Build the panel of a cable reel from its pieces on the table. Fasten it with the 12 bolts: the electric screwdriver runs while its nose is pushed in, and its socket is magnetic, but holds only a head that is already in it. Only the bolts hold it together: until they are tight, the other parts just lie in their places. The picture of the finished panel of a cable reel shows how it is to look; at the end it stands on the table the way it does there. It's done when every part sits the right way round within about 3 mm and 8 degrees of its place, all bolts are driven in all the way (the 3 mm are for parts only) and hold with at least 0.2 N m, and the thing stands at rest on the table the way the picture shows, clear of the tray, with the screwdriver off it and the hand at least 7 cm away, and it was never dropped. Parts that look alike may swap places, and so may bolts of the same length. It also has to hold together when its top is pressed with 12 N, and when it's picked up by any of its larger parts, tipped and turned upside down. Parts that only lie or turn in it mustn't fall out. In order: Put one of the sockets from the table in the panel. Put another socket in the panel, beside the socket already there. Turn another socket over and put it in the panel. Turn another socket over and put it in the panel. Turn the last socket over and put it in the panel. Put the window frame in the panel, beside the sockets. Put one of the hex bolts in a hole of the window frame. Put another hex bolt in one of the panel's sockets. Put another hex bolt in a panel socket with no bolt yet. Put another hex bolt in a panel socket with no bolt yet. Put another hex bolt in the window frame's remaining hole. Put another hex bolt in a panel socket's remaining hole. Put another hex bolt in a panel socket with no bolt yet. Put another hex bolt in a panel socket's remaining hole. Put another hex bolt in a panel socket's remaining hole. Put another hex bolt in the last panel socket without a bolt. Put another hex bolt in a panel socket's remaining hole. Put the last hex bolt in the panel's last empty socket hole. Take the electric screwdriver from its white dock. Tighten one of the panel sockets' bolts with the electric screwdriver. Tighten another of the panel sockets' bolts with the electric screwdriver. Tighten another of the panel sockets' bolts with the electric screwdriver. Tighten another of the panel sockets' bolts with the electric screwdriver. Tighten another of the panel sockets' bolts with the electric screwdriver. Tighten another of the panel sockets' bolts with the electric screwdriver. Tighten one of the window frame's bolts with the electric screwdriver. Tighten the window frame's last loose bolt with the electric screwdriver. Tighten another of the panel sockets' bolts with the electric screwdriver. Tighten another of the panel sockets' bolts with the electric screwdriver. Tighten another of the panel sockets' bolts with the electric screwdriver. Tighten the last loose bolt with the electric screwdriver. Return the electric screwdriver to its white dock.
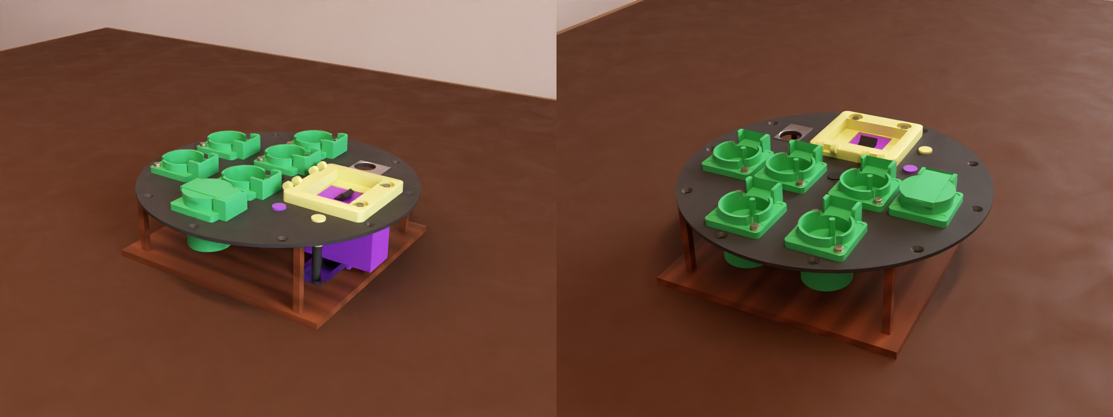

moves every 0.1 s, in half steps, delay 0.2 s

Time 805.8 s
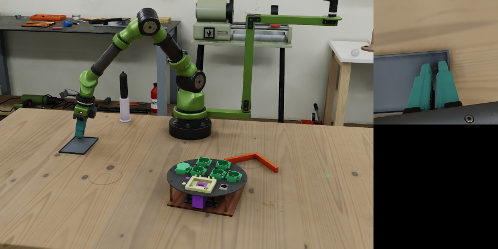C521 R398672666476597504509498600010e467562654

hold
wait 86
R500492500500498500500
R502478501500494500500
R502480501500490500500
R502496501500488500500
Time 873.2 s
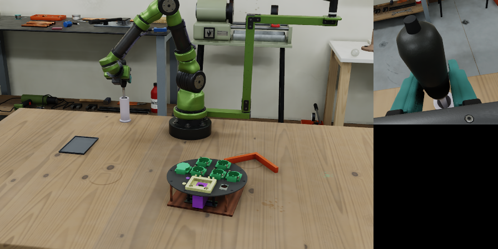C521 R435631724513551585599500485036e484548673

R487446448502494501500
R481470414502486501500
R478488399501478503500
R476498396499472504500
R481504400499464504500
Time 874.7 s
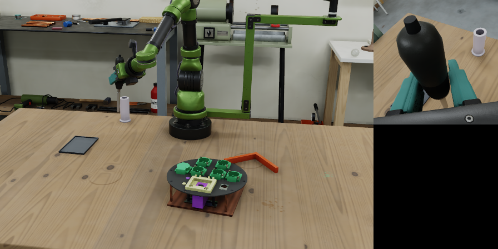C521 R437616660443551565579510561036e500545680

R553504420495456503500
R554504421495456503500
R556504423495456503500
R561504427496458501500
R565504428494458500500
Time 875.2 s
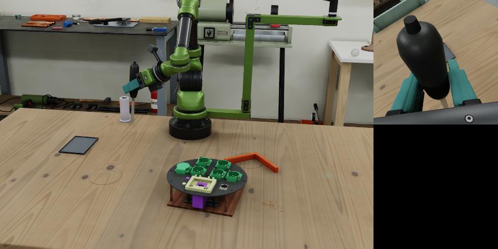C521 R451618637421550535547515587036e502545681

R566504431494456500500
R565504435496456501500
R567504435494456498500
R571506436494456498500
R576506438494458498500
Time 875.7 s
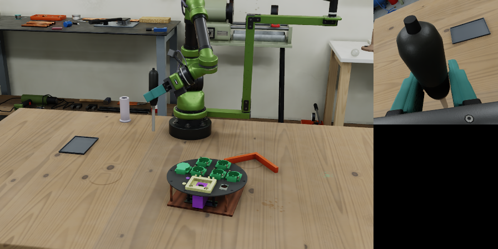C521 R468619618414550498509520598036e504545681

R580506439496462499500
R580508439496468499500
R577512443496474499500
R566516452498484499500
R554520462498490499500
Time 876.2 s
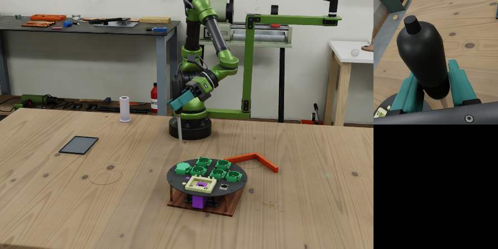C521 R489621601421550465474524594036e507545677

R534524477
R518524489
R506516495
hold
hold
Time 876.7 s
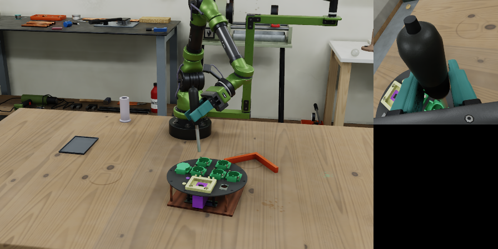C521 R501627592425550458466525591036e512548666

hold
hold
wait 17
R502502501
R500508500
R500510500
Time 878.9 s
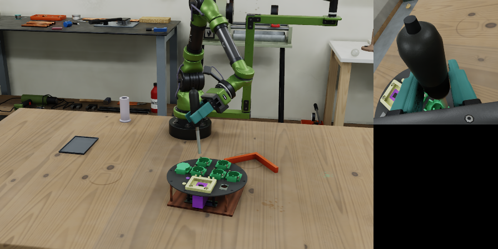C521 R501628592425550457466525590036e512548666

R501508498
R503504499
R503502497
R504502495502500501500
R504500493504500501500
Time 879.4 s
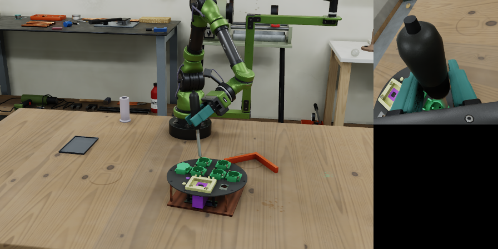C521 R502630592425550457466525590036e513548664

R503498490508500502500
R503498490509498505500
R503498490511498506500
R505500491513500506500
R506500489515500507500
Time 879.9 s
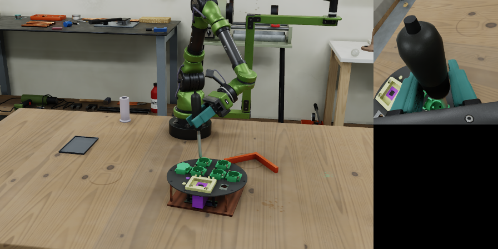C521 R503630590424551460465519592036e513549662

R508500488517500507500
R508500488517500507500
R507502490513500506500
R504502493509500505500
hold
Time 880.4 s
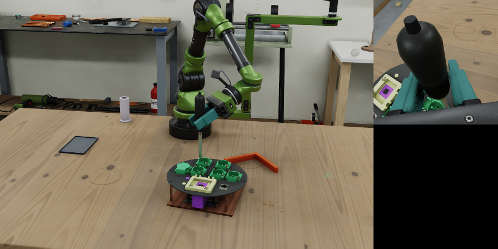C521 R504629586420550467464505593036e516552656

R500502500504500501500
hold
hold
hold
hold
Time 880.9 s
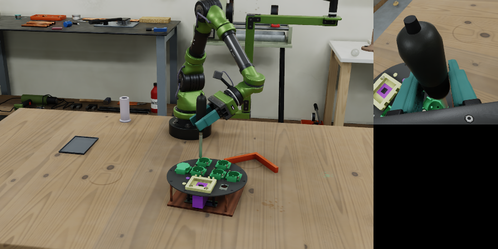C521 R505629585419550469464501593036e517553654

hold
hold
hold
hold
hold
hold
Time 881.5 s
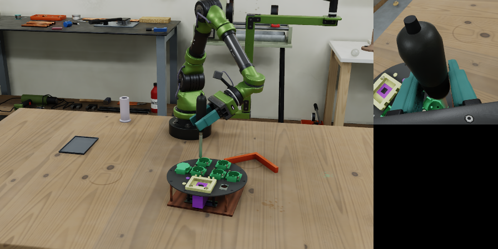C521 R505629585419550469464501593036e517553654

hold
hold
hold
hold
hold
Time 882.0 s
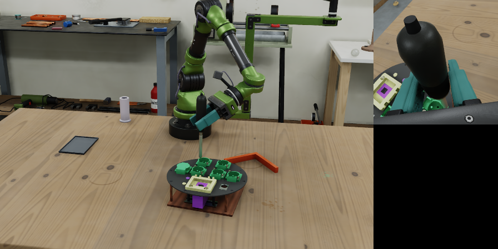C521 R505629585419550469464501593036e517553654

hold
hold
R500506500
R501508498
hold
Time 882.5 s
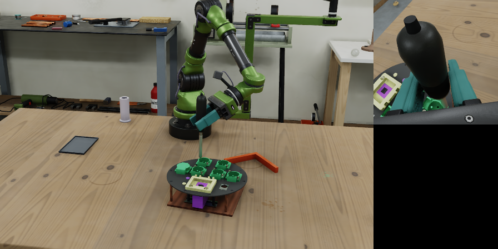C521 R505629585419550469464501593036e517553654

R500506500
hold
R500506500
R498506499
hold
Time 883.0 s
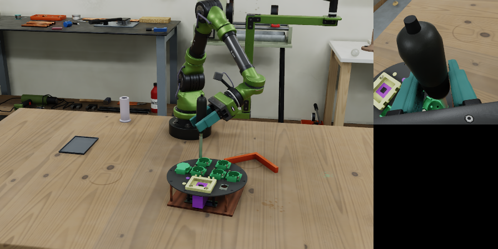C521 R505630585419550469464500593036e517553654

R500508500
R500510500
R500510500
R500510500
hold
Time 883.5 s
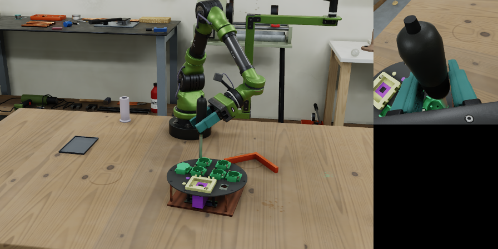C521 R505631585419550469464500593036e517553653

hold
hold
hold
R497510501
hold
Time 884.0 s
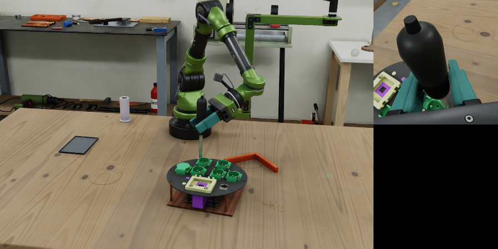C521 R505631585419550469464500593036e517554653

R500510500
R500510500
hold
R498510499
hold
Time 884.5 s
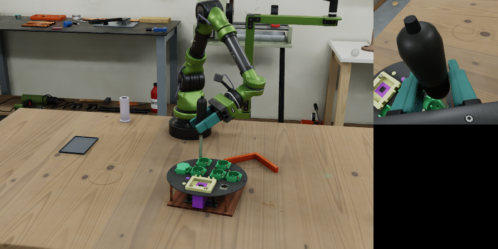C521 R505631585419550469464500593036e518554653

R500512500
hold
hold
R498512499
hold
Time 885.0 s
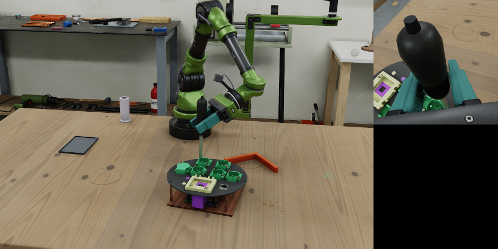C521 R505631585419549469465500593036e518554653

hold
hold
hold
hold
hold
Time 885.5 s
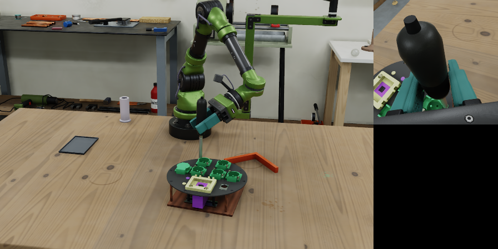C521 R505632585419550469464500593036e518554653

hold
hold
hold
hold
hold
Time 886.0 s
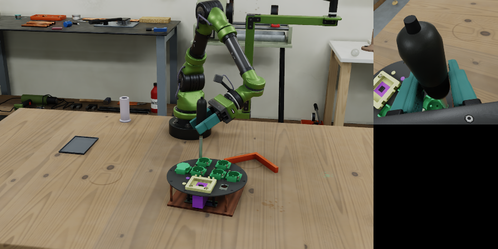C521 R505632585419550469464500593036e518554653

hold
hold
hold
hold
hold
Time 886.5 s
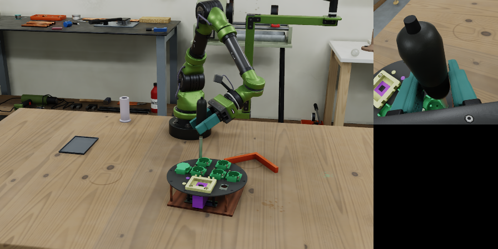C521 R505632585419550469464500593036e518554653

hold
hold
hold
hold
hold
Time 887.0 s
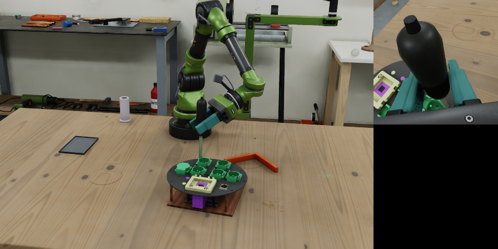C521 R505632585419550469464500593036e518554653

hold
hold
hold
hold
hold
hold
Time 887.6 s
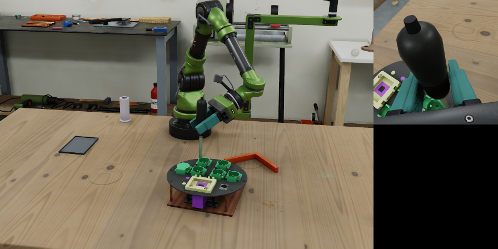C521 R505632585419550469464500593036e518554652

hold
hold
hold
hold
hold
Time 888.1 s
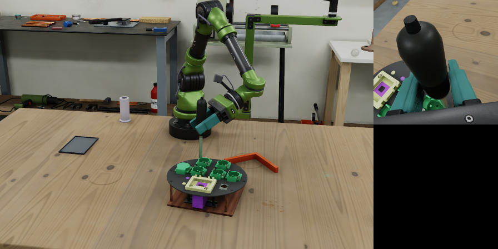C521 R505632585419550469464500593036e518554652

hold
hold
hold
hold
hold
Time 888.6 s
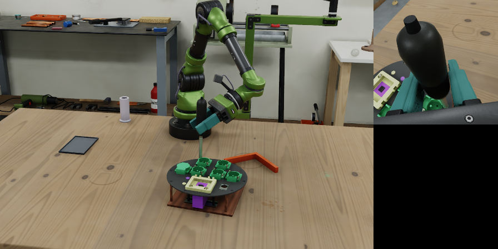C521 R505632585419550469464500593036e518554652

hold
hold
hold
hold
hold
